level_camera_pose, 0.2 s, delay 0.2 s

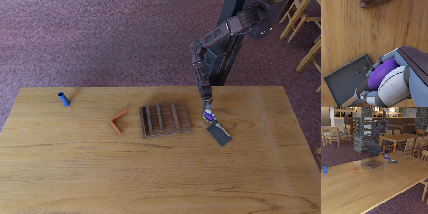R 354 1124 599, 62 30 -72, -46 89 -2, 21, tips 14 21 105, 20 53 104, 6 56 104, -8 36 47, -18 35 43. Base. Camera 1180, 1 85 52, 100 -2 0
R589781400562530428454589498021t500500500i500500500m500500500r500500500l500500500 B500500500

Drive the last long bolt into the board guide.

R588779397564537433445583494006t500517496i499494498m499490496
